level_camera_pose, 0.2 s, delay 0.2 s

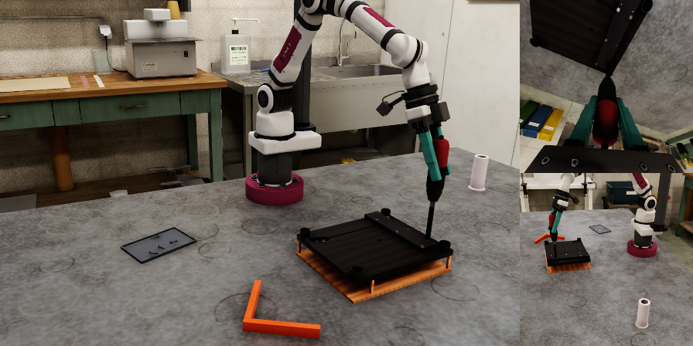R 360 321 893, 27 93 -26, 69 0 72, 34. Camera 537, 0 34 94, 100 0 0
R590580473527593474569500572034

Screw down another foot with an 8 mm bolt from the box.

R590581473527593474569500572000
